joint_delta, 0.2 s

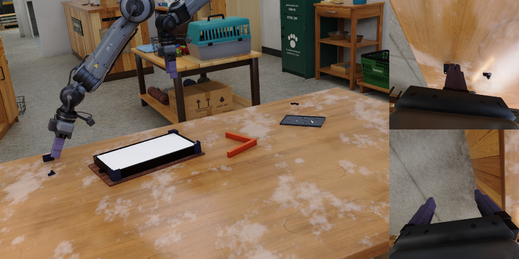R joints -32 25 -27 107 -11 -67 21, 158 -185 153, 0 0 -100, -43 90 0, 94. L joints 6 3 9 42 9 -24 21, 429 376 27, 37 23 -90, -57 82 -2, 0. Torso joints 725. Base. Camera -373 1629 583, 23 -91 -35, -97 -21 -10

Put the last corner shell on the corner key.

R496513497519487512487460 L449494498615501437486502 B500500500
